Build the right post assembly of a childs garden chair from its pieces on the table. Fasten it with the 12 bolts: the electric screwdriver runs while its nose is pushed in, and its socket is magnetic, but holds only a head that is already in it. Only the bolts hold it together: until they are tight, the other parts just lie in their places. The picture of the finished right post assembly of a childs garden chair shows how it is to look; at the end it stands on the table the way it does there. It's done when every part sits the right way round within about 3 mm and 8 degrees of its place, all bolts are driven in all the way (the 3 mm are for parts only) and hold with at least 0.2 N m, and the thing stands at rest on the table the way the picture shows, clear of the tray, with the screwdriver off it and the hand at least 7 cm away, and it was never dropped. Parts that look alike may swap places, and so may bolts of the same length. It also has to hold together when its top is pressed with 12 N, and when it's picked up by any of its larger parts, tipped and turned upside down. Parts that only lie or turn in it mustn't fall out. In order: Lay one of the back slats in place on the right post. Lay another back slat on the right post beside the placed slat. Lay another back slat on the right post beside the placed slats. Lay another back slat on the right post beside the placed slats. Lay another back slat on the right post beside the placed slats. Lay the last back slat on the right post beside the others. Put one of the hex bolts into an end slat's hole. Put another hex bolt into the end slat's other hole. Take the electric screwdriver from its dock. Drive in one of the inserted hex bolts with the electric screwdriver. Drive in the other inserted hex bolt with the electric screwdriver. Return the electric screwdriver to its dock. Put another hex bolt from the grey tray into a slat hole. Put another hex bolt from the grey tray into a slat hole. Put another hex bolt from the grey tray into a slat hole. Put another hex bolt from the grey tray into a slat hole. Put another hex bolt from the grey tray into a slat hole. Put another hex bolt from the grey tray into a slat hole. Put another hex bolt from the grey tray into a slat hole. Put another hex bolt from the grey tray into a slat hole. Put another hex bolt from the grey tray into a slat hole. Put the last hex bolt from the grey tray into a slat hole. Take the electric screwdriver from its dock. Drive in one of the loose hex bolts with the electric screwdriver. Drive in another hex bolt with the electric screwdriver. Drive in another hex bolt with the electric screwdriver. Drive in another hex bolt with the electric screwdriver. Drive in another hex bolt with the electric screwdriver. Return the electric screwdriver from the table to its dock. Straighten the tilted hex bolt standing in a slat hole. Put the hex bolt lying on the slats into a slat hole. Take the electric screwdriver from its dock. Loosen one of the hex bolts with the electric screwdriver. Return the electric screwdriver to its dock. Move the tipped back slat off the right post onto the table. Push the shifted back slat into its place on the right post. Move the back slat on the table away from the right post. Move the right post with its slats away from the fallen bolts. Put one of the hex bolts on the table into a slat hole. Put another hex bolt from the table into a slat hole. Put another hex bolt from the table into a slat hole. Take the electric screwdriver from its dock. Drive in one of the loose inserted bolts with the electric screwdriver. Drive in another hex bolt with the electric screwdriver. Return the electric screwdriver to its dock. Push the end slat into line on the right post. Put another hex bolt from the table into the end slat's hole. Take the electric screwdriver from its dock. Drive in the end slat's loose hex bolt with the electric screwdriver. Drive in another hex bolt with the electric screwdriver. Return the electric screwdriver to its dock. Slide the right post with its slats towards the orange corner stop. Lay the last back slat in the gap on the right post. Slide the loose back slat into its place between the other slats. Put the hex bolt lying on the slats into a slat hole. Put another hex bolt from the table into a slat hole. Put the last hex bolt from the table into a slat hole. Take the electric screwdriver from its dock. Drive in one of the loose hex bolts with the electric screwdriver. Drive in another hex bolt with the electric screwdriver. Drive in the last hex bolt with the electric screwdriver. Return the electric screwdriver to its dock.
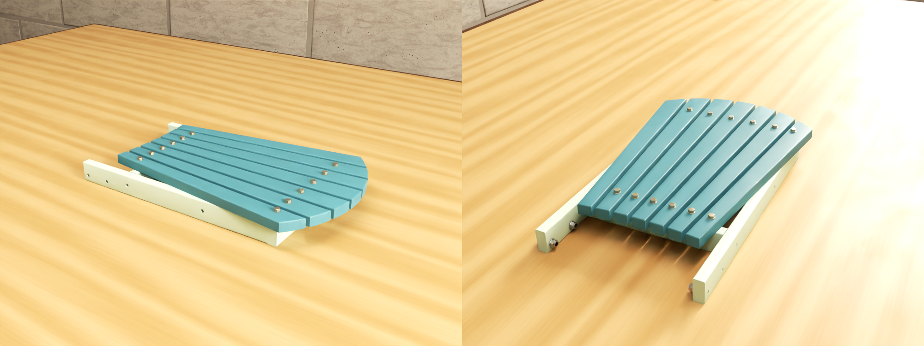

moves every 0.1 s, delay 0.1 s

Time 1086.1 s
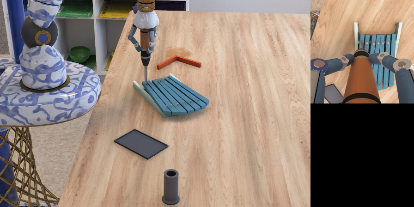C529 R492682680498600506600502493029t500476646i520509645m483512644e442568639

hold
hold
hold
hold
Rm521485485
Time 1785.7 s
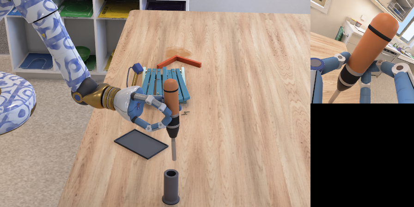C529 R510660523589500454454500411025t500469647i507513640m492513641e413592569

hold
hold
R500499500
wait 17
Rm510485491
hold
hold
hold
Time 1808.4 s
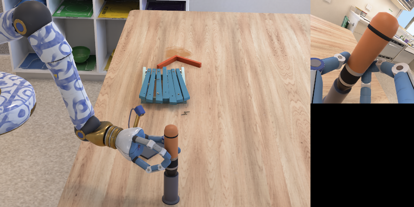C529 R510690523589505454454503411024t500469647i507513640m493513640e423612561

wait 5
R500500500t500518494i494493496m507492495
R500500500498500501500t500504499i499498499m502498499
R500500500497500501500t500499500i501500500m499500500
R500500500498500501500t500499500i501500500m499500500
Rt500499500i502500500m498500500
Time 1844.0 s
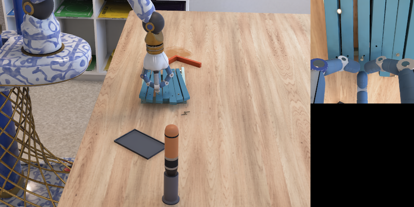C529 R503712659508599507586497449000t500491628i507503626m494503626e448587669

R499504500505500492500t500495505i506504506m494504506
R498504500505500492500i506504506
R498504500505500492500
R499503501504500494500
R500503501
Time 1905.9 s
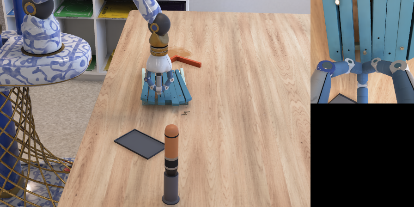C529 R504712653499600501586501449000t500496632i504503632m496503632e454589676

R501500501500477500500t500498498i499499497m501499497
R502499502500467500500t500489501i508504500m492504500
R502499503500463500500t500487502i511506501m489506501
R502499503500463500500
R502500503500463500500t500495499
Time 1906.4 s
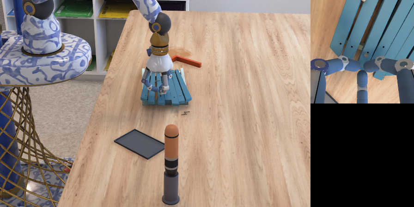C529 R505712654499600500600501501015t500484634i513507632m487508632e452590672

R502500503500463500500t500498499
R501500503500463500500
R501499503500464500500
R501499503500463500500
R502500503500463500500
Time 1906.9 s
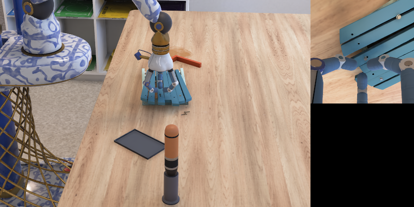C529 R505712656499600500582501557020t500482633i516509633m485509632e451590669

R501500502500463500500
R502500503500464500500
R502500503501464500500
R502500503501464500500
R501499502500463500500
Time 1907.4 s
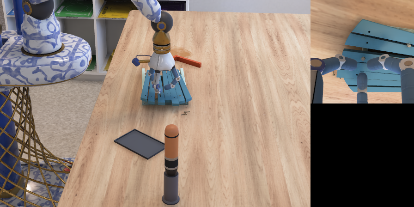C529 R506712657499600500522500598020t500482633i516509633m485509632e448592662

R501499502500471500500
R500500501500485500500
hold
hold
hold
hold
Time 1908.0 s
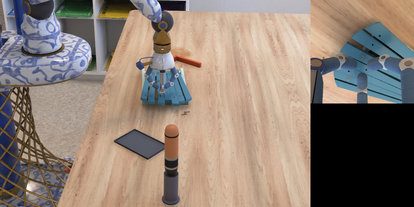C529 R506711658499600500496500600020t500482633i516509633m485509632e448592660

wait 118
R500501500t500502500i498499500m501499500
R497506499t500503499i497499499m502498499
R495512499t500505497i494497496m506496496
R495513499t500501500i499500500m501500500
R498510500t500499501i501501501
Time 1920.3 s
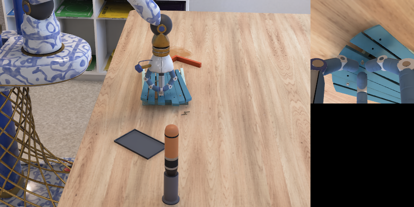C529 R505715658499600500496500600011t500486631i512507631m488506630e448593660

R499506500
Rm499501501
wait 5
R500500500
R500501500
R500502500
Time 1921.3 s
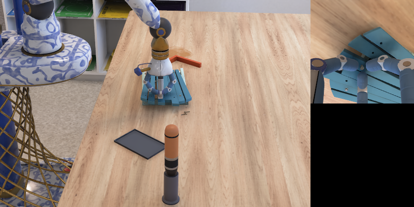C529 R505717658499600500496500600015t500484633i513508632m487508632e449595659

R500502500
hold
R500501500
hold
hold
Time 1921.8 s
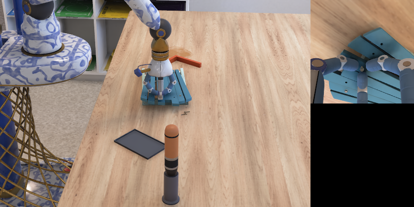C529 R505718657499600500496500600015t500484633i513508632m487508632e450595659

R500500500
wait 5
Rt500504500i497498500m503498500
Rt500505500i496498500
Rt500505500i496497500m504498500
Rt500505500i496497500m504498500
Rt500505500i496497500m504498500
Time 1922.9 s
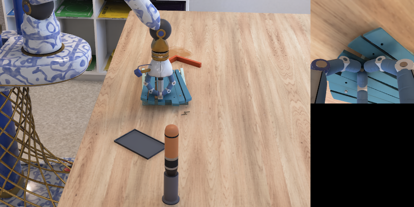C529 R505718657500600500496500600005t500490633i509505632m490506632e450595659

Rt500499500i496498500m499500500
Rt500501499i499500499m501499499
Rt500507495i492496493m509494493
Rt500513491i486492487m516491487
Rt500514489i483490484m518489483
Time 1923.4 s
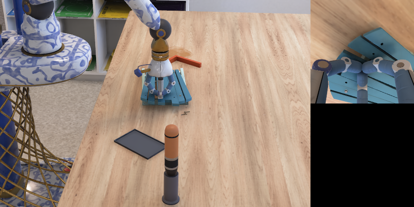C529 R505718657500600500496500600000t500493631i505504631m492505631e450595659

Rt500510493i487492489m515491488
Rt500507495i491494492m511493492
Rt500505497i494496495m508495495
Rt500502499i497498498m505497497
R500502500500500500500t500501500i499499499m503498499
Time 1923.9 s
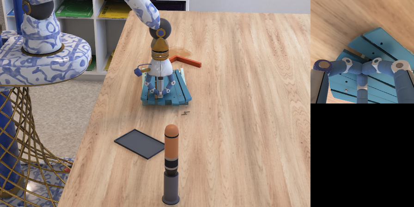C529 R505718658500600500496500600000t500493631i505503631m493504631e450595659

hold
hold
hold
Ri499498499
hold
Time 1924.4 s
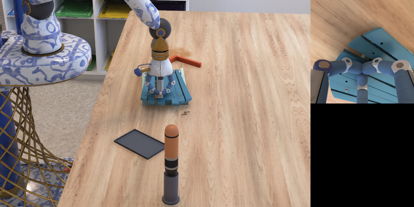C529 R505718658500600500496500600000t500493631i506504631m493505631e450595659

hold
hold
hold
hold
hold
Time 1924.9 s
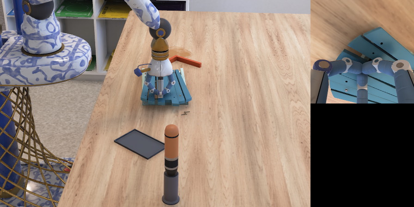C529 R505718658500600500496500600000t500493631i506504631m493505631e450595659

Rm503498498
hold
hold
hold
hold
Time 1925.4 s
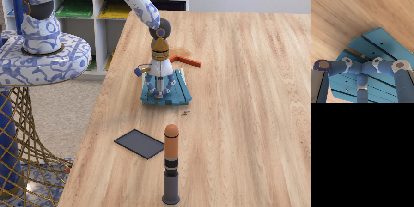C529 R505718658500600500496500600000t500493631i506504631m493505631e450595659

hold
hold
hold
hold
hold
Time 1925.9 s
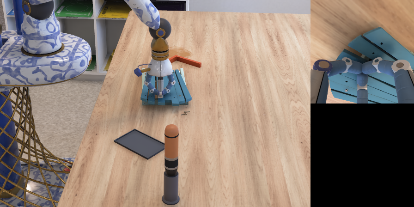C529 R505718658500600500496500600000t500493631i506504631m492505631e450595659

hold
hold
hold
Rt500501500
hold
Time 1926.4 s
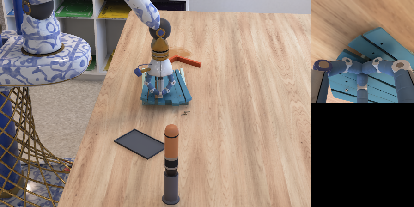C529 R505718657500600500496500600000t500493631i506504631m492505631e450595659

Rm504498498
hold
hold
hold
hold
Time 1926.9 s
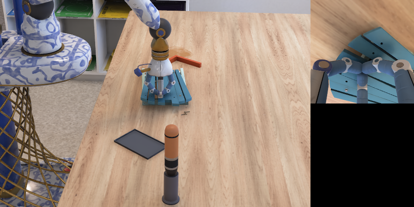C529 R505718658500600500496500600000t500493631i506503631m492505631e450595659

hold
hold
hold
hold
hold
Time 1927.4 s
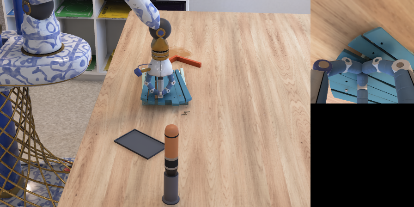C529 R505718658500600500496500600000t500492631i506503631m493505631e450595659

hold
hold
hold
hold
Rt500501500i499499499m502499499
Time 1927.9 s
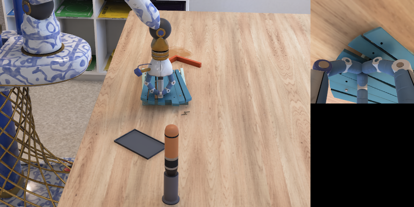C529 R505717658500600500496500600000t500492631i507503631m492505631e450595659

Rt500501500i499500500m501500500
Rt500499500i501500500m499500500
Rt500498500i502501500m499501500
Rt500497500m498501500
Rt500497500i503502500m497502500
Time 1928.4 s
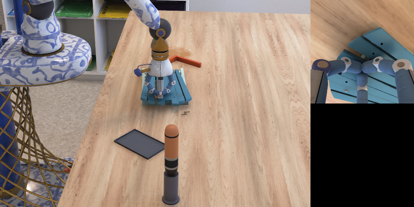C529 R505718657500600500496500600003t500491631i508504631m491505631e450595659

Rt500494501i505504501m495503501
Rm495503501
Rm497501501
Rm499500501
hold
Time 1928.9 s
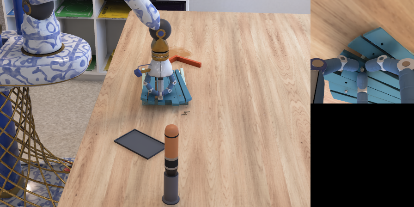C529 R505718658500600500496500600015t500485632i513508632m486508632e450595659

Ri501500500
R500499500
R500496500
R500492500
R500488500
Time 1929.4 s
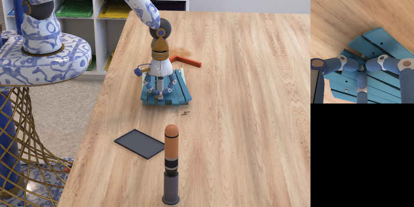C529 R505716658500600500496500600016t500484632i514508632m486508633e449594659

R499484500
R499480500
R500482500
R501490500
R501497500
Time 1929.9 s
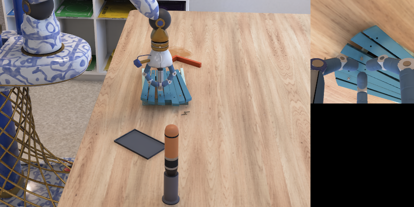C529 R505709658500600499496501600016t500484632i514508632m486508633e445590661

hold
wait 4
Rt500494505i505503505m496503505
Rt500480512i520512514m480512514
Rt500458516i536521516m464521516
Rt500446509i545526509m455526509
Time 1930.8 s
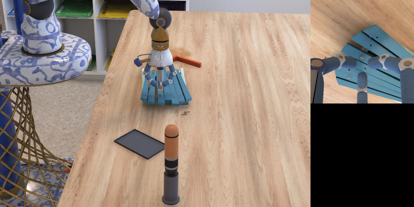C529 R505709658500600500496500600030t500477638i520511639m480512639e446590660

Rt500456502i539522501m461522501
Rt500475497i524514497m476513497
Rm490506497
Ri503502499
hold
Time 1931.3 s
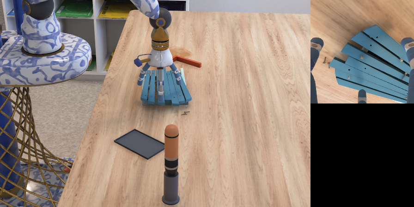C529 R505709658500600500496500600142t500419647i571541647m430541647e446590660

hold
Rt500507500i496498500m503498500
Rt500513500i491495500m508495500
Ri490495500m510494500
Rt500509499i491495499m509495499
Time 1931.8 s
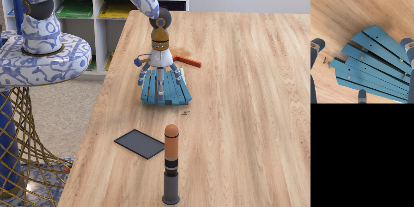C529 R505709658500600500496500600136t500425647i566538647m433539647e446590660

Rt500506500i491495500m509495500
Rt500505500i491494500m509494500
Rt500504500i490494500m510494500
Rt500506500i490494500m509494500
Rt500507500i490495500m510495500
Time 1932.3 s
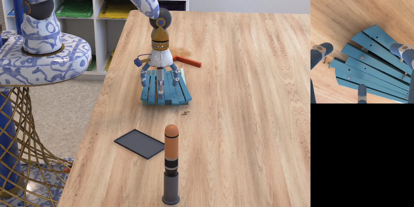C529 R505709658500600500496500600105t500437647i552530647m448530647e446590660

Rt500508500i490494500m510494500
Rt500508500i490494500m510494500
Rt500508500i490494500m510494500
Rt500508500i489494500m511494500
Rt500510500i489494500m511494500
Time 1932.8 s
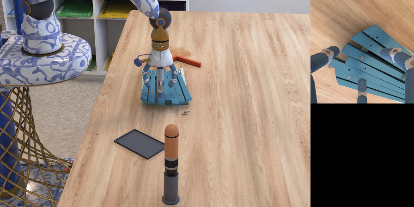C529 R505709658500600500496500600072t500450647i535520647m464520647e446590660

Rt500512500i489494500m511494500
Rt500512500i489494500m511494500
Rt500512500i489494500m511494500
Rt500512500i495497500m505497500
Rt500512500i496497500m505497500
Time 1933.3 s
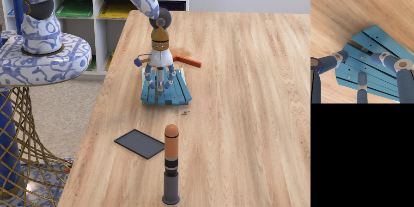C529 R505709658500600500496500600039t500466647i521512647m479512647e446590660

Rt500507500i497498499m503498499
Rt500506497i488493495m512493495
Rt500513493i480489488m520488488
Rt500516492i479488486m521488486
Rt500511496i488493492m513493492
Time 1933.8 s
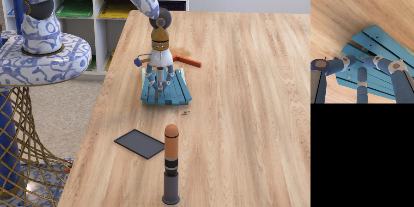C529 R505709658500600500496500600003t500485642i506502641m494502641e446590660

Rt500503499i492498496m508498496
Rt500491506i511509507m489509507
Rt500492505m489509506
Rt500494504
hold
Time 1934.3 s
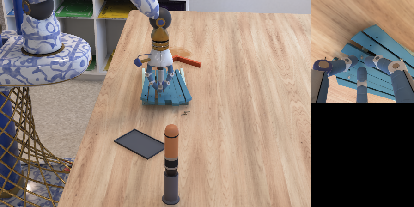C529 R505709658500600500496500600017t500481646i514508646m486507646e446590660

hold
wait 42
R500502500
R500506500
R501509500
R501510500
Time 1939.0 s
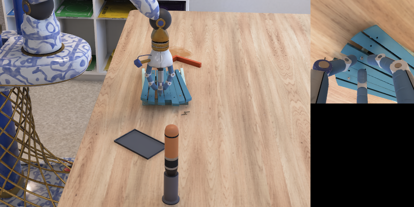C529 R505710658500600500496500600022t500481646i516509647m484509646e447591660

R501509500
R500507500
R500505500
hold
hold
